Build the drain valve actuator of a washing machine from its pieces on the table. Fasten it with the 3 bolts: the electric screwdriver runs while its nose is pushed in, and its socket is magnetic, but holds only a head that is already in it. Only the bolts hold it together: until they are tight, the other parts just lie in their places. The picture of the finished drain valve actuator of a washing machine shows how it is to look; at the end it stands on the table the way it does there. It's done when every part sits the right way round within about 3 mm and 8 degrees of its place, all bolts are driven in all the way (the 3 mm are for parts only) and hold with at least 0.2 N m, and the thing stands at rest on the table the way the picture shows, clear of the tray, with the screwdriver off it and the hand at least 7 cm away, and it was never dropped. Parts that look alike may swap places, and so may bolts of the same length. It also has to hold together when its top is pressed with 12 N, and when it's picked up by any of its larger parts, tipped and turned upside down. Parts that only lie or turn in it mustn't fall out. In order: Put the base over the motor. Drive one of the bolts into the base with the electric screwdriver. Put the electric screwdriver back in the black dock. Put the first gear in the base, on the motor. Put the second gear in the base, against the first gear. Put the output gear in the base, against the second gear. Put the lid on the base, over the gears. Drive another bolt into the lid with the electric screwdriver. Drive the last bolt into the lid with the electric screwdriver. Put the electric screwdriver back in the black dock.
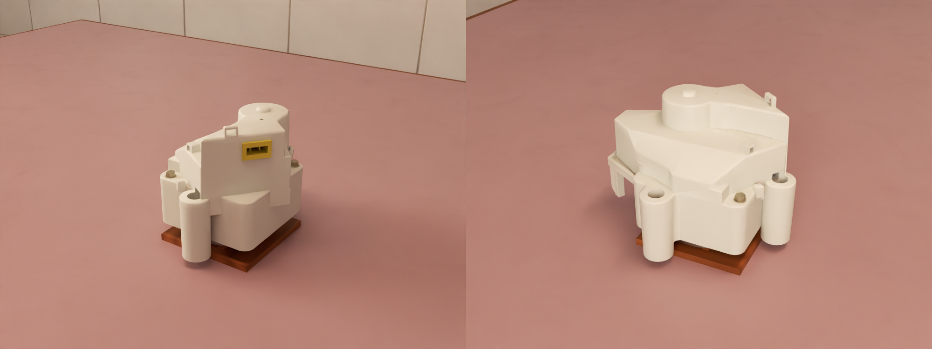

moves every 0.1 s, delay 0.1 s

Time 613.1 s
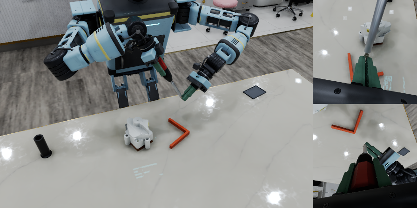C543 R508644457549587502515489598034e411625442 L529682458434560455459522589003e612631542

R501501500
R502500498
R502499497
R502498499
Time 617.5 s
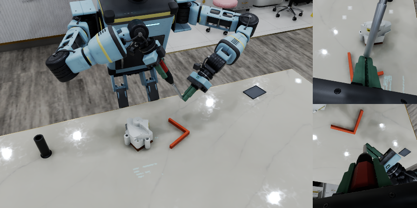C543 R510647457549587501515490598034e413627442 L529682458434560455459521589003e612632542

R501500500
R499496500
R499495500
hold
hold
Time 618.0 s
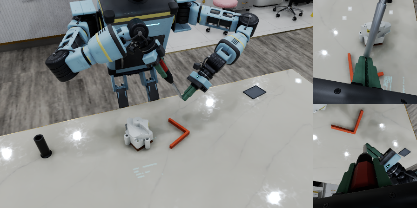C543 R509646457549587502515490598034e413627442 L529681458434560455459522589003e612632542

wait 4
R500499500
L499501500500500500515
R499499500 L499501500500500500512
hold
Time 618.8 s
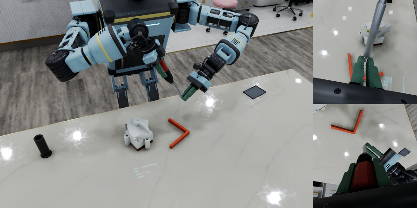C543 R509646457549587502515490598034e413627442 L529682458434560455459522589013e612632542

hold
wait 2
R500498500
R498495501
R497492501
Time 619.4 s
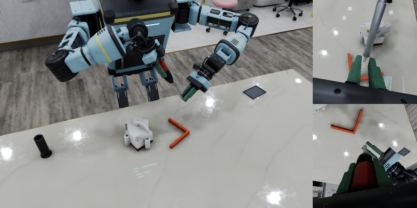C543 R509645457549587502515489598034e412627442 L529682458434560455459522589015e612632542

R495489500
R494489500
R495491500
R497494500
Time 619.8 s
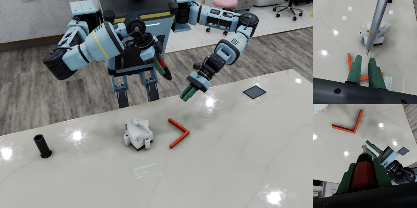C543 R507641457549587502515489598034e411625442 L529682458434560455459522589015e612632542

hold
R499498500
hold
hold
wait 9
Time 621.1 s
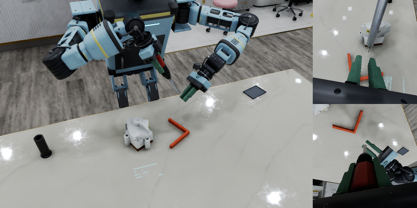C543 R506640457549587502515489598034e410624442 L529682458434560455459522589015e612632542

hold
hold
hold
hold
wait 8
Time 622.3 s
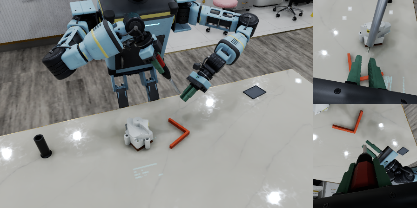C543 R506640457549587502515489598034e410624442 L529682458434560455459522589015e612632542

hold
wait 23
R499499499 L501499501
R494501499500500503500 L504497503
R488504497500500507500 L508495505500500499500
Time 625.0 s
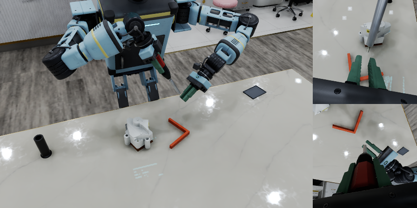C543 R506640457549587502515489598034e410624442 L529682458434560455459522589015e612632542

R481507495500500511500 L513492507
R474511492500500514500 L520489510502500497500
R466515490499500518500 L528487512504500494500
R463517489499500520500 L535487513506500492500
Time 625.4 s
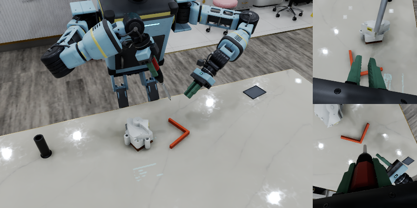C543 R498644455535594502516492598034e409622442 L535678461435562455459522589015e613630548

R466518491500500519500e494492500 L543490514508500489500
R472517492500500516500e493488501 L548492513509500486500e503484516
R479515494499500512500e493489502 L549493514510500485500
R486511497499500507500 L549492513510500484500
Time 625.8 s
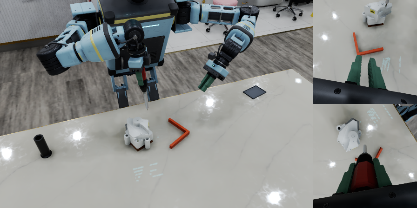C543 R484653450508600501518498598034e406619442 L553674467446576463462518591015e615625557

R493512499 L549495514511500484500
R498507500 L549493513511500484500
L550491512511500484500
R500499500500500501500 L551491512511500483500
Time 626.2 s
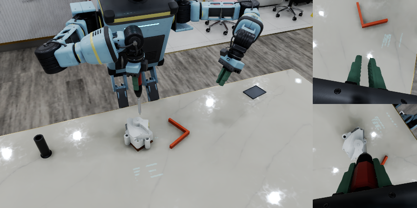C543 R480657449501600500518500598034e404619442 L574670473465591476466512593015e616620560

L550491513511500483500
L547492513511500485500e499490497
L541493512509500487500
L532494510507500489500
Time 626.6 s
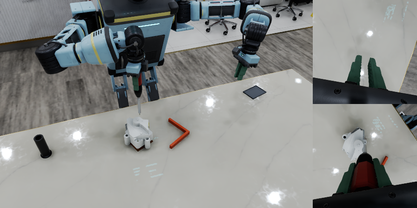C543 R480657449500600500518500598034e405619442 L595666479487599491468504595015e615617560

L523496507505500492500
L514497503503500495500
L506499501
hold
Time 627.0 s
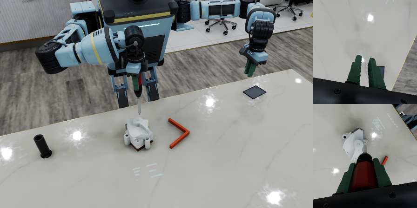C543 R480657449500600500518500598034e405619442 L606664482499600499468501595015e615615559

hold
hold
hold
hold
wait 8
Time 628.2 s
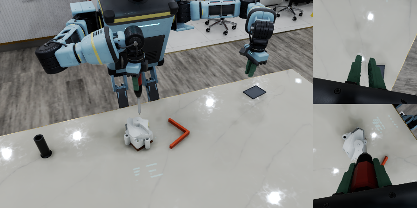C543 R480657449500600500518500598034e405619442 L606664482499600499468500595015e615615559

hold
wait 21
R501499501
R502500501
R502501502
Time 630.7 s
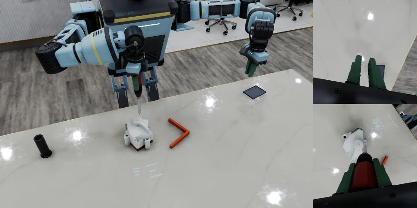C543 R480657449500600500518500598034e405619442 L606664482499600499468500595015e615615559

R501502502
R501502501
R501502501
R501503501
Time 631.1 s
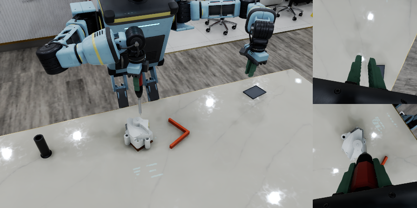C543 R481658450500600500518500598034e405620442 L606664482499600499468500595015e615615559

R500504501
R500504500
R500504500
R500504500499500501500
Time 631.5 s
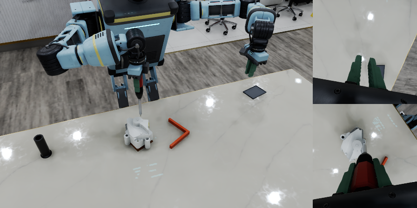C543 R481660450500600500518500598034e406621442 L606664482499600499468500595015e615615559

R500504500
R500504501500500500500
R500504500
R500504500
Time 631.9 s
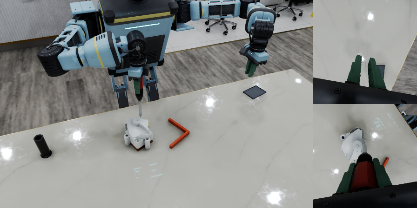C543 R481663450500600500518500598034e406622442 L606664482499600499468500595015e615615559

R500504500
R500505500
R500505500
R500504500
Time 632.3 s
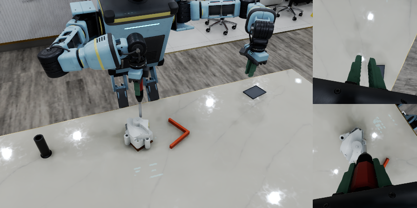C543 R481665450500600500518500598034e406623442 L606664482499600499468500595015e615615559

R500503500
R500504500
R500504500
R500504500
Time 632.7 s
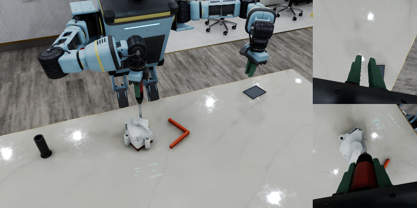C543 R481667450500600500518500598034e405624442 L606664482499600499468500595015e615615559

R500504500e499499499
R500503500 Le500499500
R499502500
R499501499 L500498500
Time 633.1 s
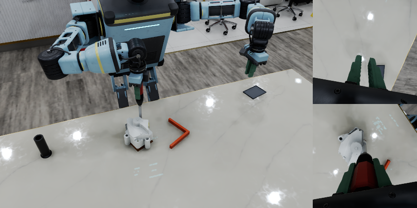C543 R481670450500600500518500598034e405625442 L606665483499600500468500595015e615616559

R499505499
R500502499
R500502500
R500502500
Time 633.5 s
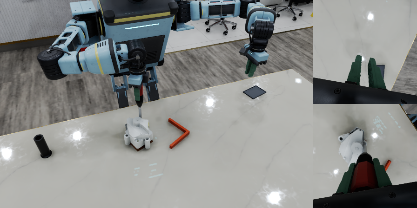C543 R481671449500600500518500598034e405625442 L606664483499600499468500595015e615615559

R500503500
R500505500
R500498500
hold
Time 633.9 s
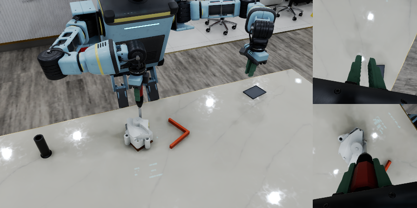C543 R481672449500600500518500598034e405626442 L606664483499600499468501595015e615615559

hold
hold
R500499500
hold
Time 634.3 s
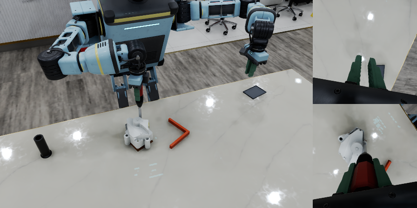C543 R481671449500600500518500598034e405625442 L606664483499600499468500595015e615615559

hold
hold
R500499499
R501500498
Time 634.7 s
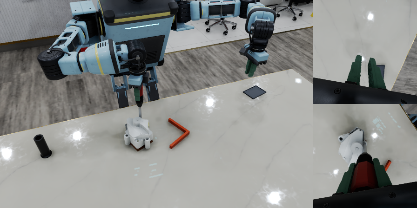C543 R481671449500600500518500598034e405625442 L606664483499600499468500595015e615615559

R502500498
R502500501
R501500503
R499499504
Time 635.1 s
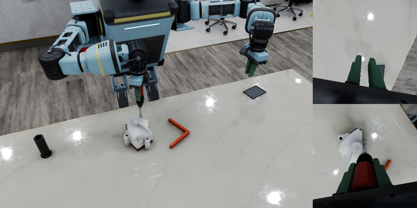C543 R481671449500600500518500598034e405625442 L606664483499600499468500595015e615615559

R497499502
R496499500
R497499498
R499500498
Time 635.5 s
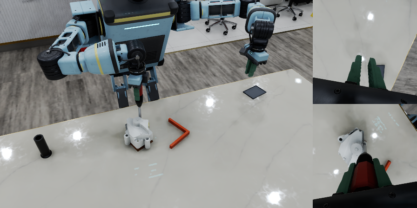C543 R480671450500600500518500598034e404626442 L606664483499600499468500595015e615615559

R501500498
R503500498
R503500499
R502499501
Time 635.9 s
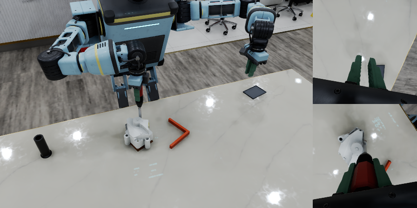C543 R481672449500600500518500598034e404626442 L606664483499600499468500595015e615615559

R500498502
R499498502
hold
R499499499
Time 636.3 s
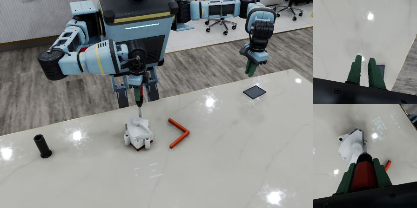C543 R481672450500600499518501598034e405626442 L606664483499600499468500595015e615615559

hold
R500500499
R501501500
hold
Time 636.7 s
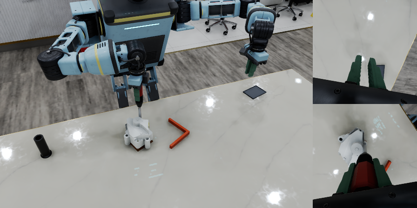C543 R480672449500600500518500598034e404626442 L606664483499600499468500595015e615615559

R500499500
hold
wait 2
R500500500
R500503500
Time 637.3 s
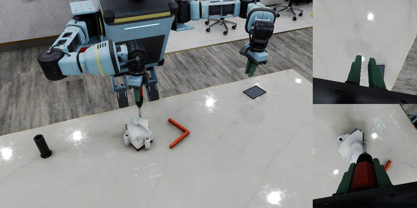C543 R481672449500600500518500598034e404626442 L606664483499600499468500595015e615615559

R500505500
R500506499
R500507499
R500507500
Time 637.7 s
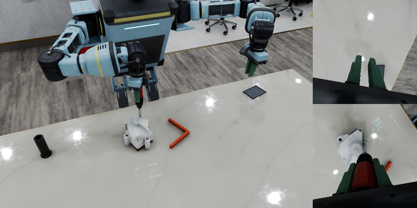C543 R480674449500600500518500598034e404627442 L606664483499600499468501595015e615615559

hold
R500505500
hold
R500505499
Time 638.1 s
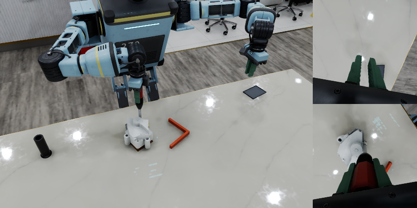C543 R480675449500600500518500598034e404628442 L606664483499600499468500595015e615615559

R500506499
hold
hold
hold
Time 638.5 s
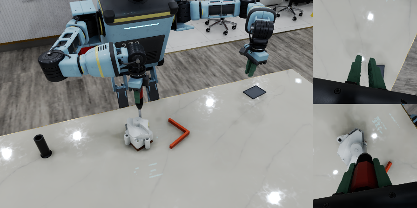C543 R481675449500600500518500598034e404628442 L606664483499600499468500595015e615615559

R500506500
hold
hold
R500506499
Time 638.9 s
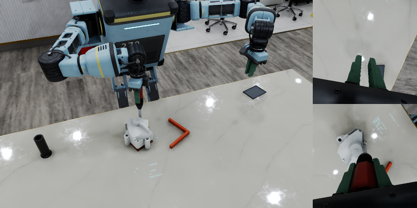C543 R481675449500600500518500598034e404628442 L606664483499600499468501595015e615615559

hold
hold
R500506500
hold
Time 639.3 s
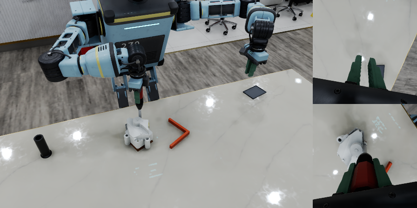C543 R481675449500600500518500598034e404628442 L606664483499600499468501595015e615615559

hold
R500506499
hold
hold
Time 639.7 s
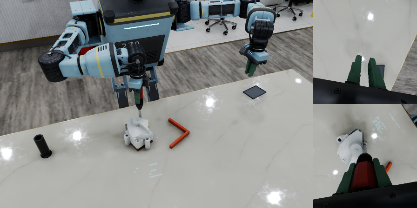C543 R481675449500600500518500598034e404628442 L606664483499600499468501595015e615615559

R500506500
hold
hold
hold
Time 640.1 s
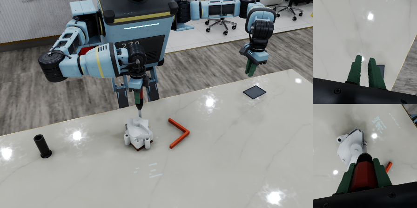C543 R481676449500600500518500598034e404628442 L606664483499600499468501595015e615615559

hold
Re507554506
hold
R499507499
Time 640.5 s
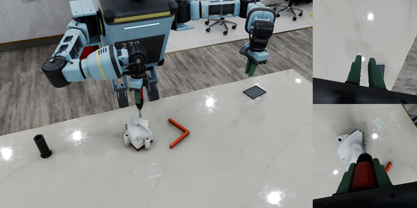C543 R481676450499600499517501598034e406635443 L606664483499600499468501595015e615615559

hold
hold
R500506499
hold
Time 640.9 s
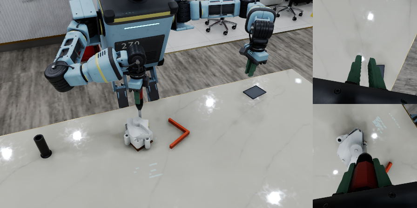C543 R480676449500600500517500599034e406641444 L606664483499600499468501595015e615615559

hold
hold
hold
hold
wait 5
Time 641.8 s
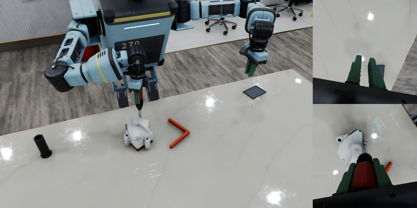C543 R480676449500600500518500598034e406641444 L606664483499600499468501595015e615615559

Re502517503
hold
Re499503501
R500504499e497493499
